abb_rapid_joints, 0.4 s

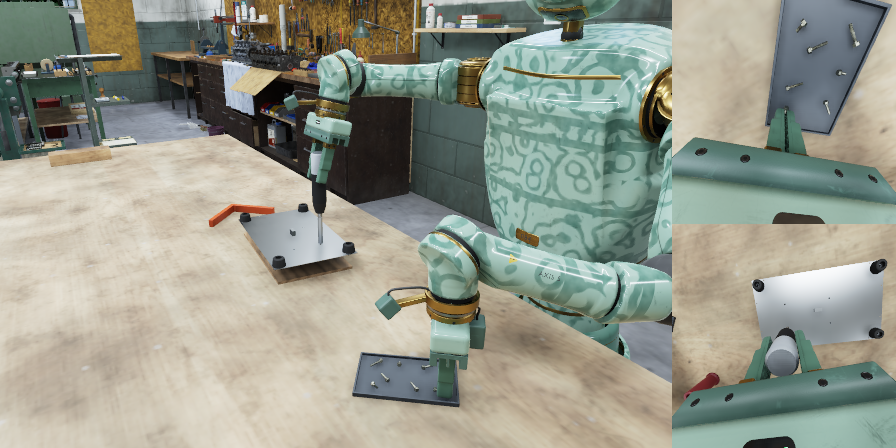R joints 101 55 -80 116 115 -110 95, 517 -248 960, 27 0 -96, 0 -100 0, 31. L joints 56 26 -38 85 95 -135 -138, 561 225 775, 0 0 -100, -66 -75 0, 2. Torso joints 239. Base. Camera 958 655 1251, -44 -82 -37, -88 48 -2
T_ROB_R: MoveAbsJ [101.1,55.4,-80.5,116.0,115.1,-110.2,95.0], vmax, fine, tool0;
T_ROB_R: g_MoveTo 31.2;
T_ROB_L: MoveAbsJ [55.7,25.6,-38.5,84.6,94.7,-134.6,-138.2], vmax, fine, tool0;
T_ROB_L: g_MoveTo 1.9;
Set_torso [239.4];
Set_base [0.0,0.0,0.0];

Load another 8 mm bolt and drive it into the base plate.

T_ROB_R: MoveAbsJ [100.6,55.3,-80.6,115.9,114.8,-109.8,94.9], vmax, fine, tool0;
T_ROB_R: g_MoveTo 0.5;
T_ROB_L: MoveAbsJ [56.4,25.9,-38.8,85.0,96.2,-135.6,-137.1], vmax, fine, tool0;
T_ROB_L: g_MoveTo 3.3;
Set_base [0.0,0.1,0.0];
